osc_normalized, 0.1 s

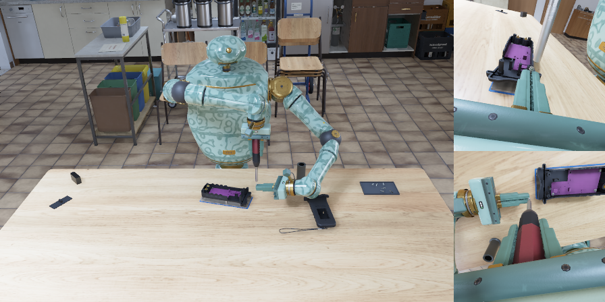R 431 129 236, -3 0 -100, -9 -100 0, 30. L 436 139 72, -26 -95 -16, -97 26 0, 2. Base. Camera 1936 128 1078, -87 -7 -48, -6 100 -4

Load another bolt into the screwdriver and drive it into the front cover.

[0.005, 0.002, -0.010, 0.000, 0.000, 0.000, 1.00, 0.000, 0.000, 0.000, 0.000, 0.000, 0.000, 0.99, 0.000, 0.000, 0.000]
